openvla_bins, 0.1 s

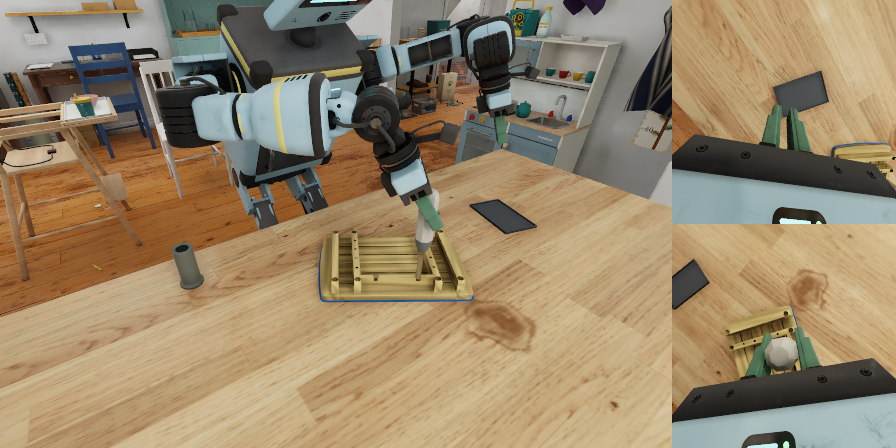R 171 -13 616, 53 73 42, -9 54 -83, 30. L 420 -220 895, 32 83 45, -23 53 -82, 10. Base. Camera 506, -1 -84 -55

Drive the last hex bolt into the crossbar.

128 128 128 128 128 128 0 128 128 128 128 128 128 23 128 128 128
